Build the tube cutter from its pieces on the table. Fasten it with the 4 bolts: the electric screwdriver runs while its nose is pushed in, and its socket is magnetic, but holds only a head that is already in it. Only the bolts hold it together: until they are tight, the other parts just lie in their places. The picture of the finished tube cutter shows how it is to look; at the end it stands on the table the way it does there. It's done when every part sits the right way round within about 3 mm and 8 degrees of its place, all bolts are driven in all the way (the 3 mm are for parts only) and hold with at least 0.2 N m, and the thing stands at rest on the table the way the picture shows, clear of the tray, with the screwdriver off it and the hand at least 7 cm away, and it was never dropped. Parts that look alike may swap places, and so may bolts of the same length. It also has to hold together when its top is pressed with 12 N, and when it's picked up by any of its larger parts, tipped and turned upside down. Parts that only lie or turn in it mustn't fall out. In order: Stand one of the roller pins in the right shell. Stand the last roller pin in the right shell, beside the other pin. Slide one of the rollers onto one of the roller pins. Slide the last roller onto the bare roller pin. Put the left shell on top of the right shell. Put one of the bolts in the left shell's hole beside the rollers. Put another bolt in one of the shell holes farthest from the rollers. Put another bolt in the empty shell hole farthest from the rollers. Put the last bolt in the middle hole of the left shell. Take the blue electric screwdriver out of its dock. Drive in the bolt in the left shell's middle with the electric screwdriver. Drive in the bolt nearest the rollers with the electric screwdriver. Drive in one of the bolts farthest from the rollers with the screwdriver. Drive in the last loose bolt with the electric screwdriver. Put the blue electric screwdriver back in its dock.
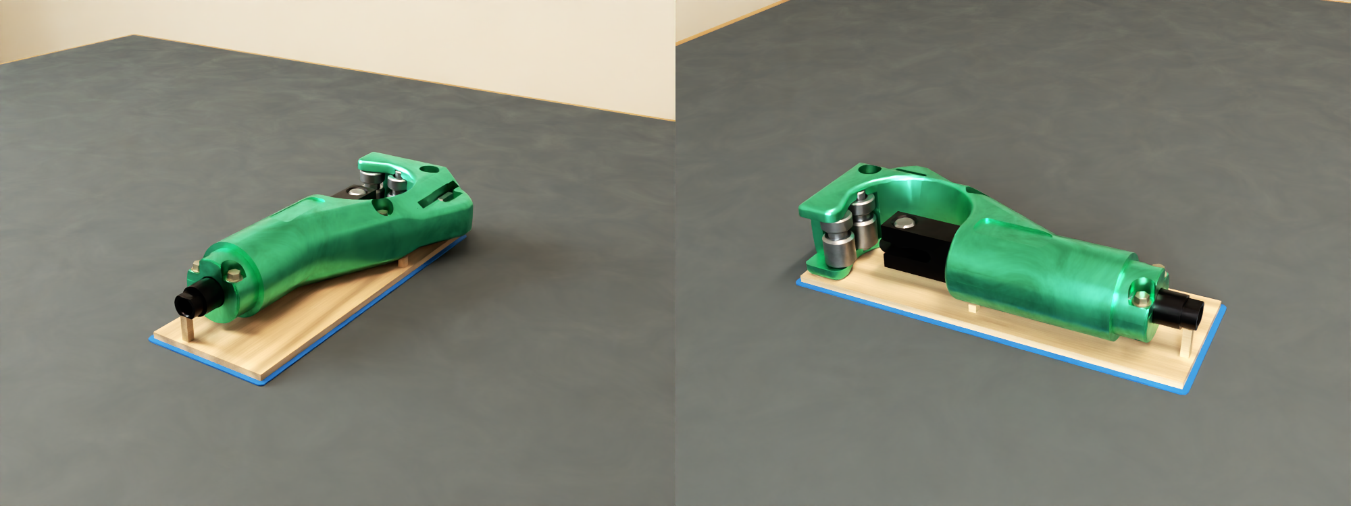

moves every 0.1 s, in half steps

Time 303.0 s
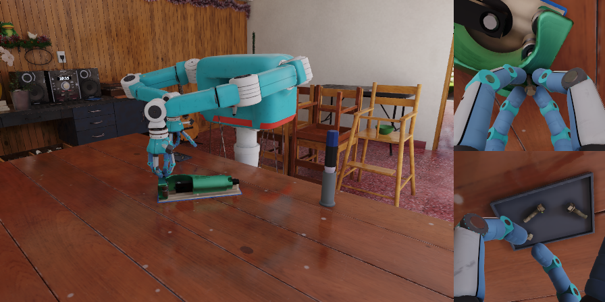C518 R439598595499600500475500403011t500488611i596500609m500512611r405500610e385533641 L445592496500600500476500403013t500513623i514500623m500486623r487500623e515525506

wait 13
Li500500499
hold
hold
Li501500500
Lt500501501
Li500500501
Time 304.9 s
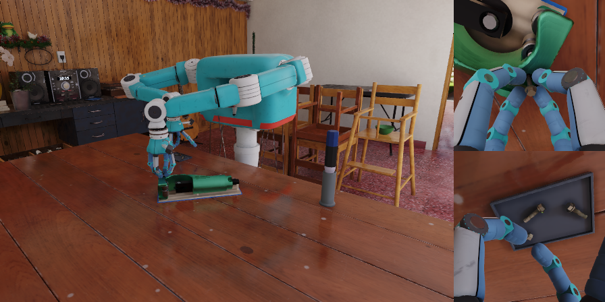C518 R439598595499600500475500403011t500488611i596500609m500512611r405500610e385533641 L445592496499600500476500403013t500513623i514500623m500486623r487500623e515525506

hold
hold
hold
hold
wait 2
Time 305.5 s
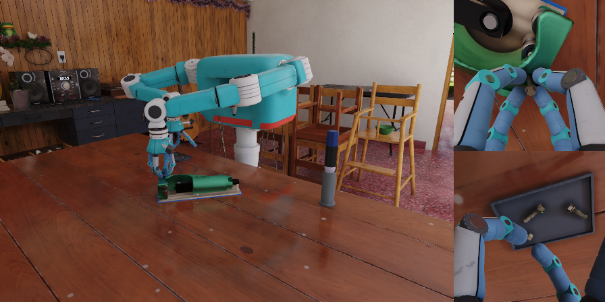C518 R439598595499600500475500403011t500488611i596500609m500512611r405500610e385533641 L445592496499600500476500403014t500514623i514500623m500486623r487500623e515525506

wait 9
Li501500500
hold
hold
hold
hold
Li499500500
hold
hold
hold
hold
Li501500500
hold
hold
hold
hold
hold
hold
hold
hold
Lt500501500
hold
hold
hold
hold
hold
hold
hold
Li499500500
Lt500499500
Lt500499500
hold
hold
Lt500501500
hold
Li501500500
hold
Li501500501
hold
hold
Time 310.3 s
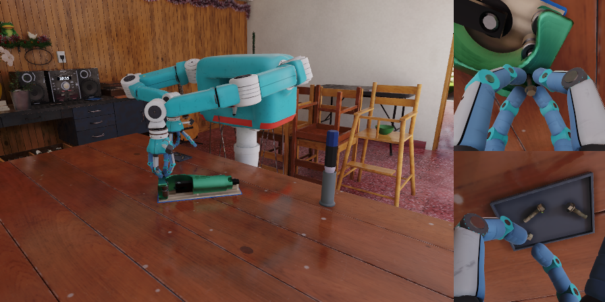C518 R439598595499600500475500403011t500488611i596500609m500512611r405500610e385533641 L445592496499600500476500403014t500514623i513500623m500486623r487500623e515525506

Li501500500
hold
hold
hold
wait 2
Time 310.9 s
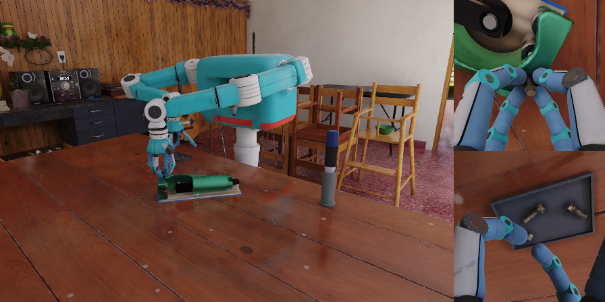C518 R439598595499600500475500403011t500488611i596500609m500512611r405500610e385533641 L445592496499600500476500403014t500514623i514500623m500486623r487500623e515525506

hold
Lt500500501i501500501
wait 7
Lt500500499
hold
hold
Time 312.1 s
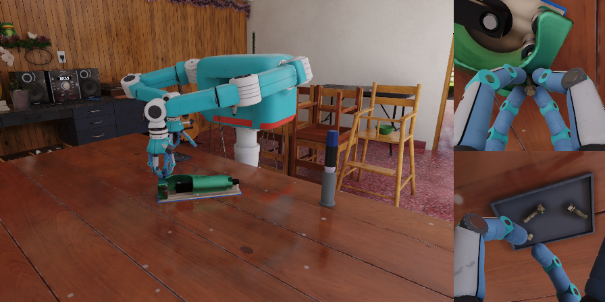C518 R439598595499600500475500403011t500488611i596500609m500512611r405500610e385533641 L445592496499600500476500403014t500514623i514500623m500486623r487500623e515525506

hold
Li501500500
hold
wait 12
Li500500501
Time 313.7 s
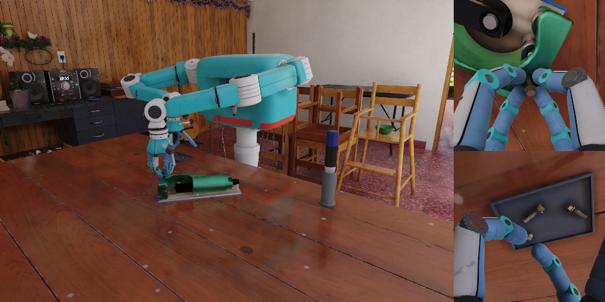C518 R439598595499600500475500403011t500488611i596500609m500512611r405500610e385533641 L445592496499600500476500403014t500514623i514500623m500486623r487500623e515525506

hold
hold
hold
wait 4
Li501500500
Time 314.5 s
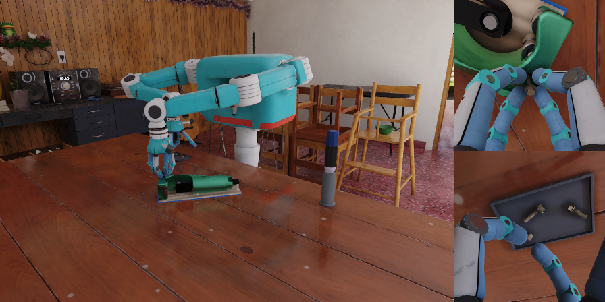C518 R439598595499600500475500403011t500488611i596500609m500512611r405500610e385533641 L445592496500600500476500403014t500514623i513500624m500486623r487500623e515525506

hold
hold
hold
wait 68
Li500500501
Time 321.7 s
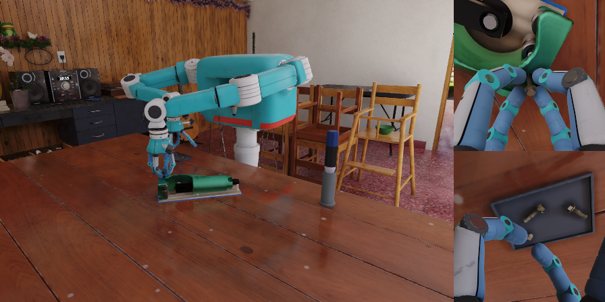C518 R439598595499600500475500403011t500488611i596500609m500512611r405500610e385533641 L445592496499600500476500403014t500514623i514500623m500486623r487500623e515525506

hold
hold
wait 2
Li501500500
hold
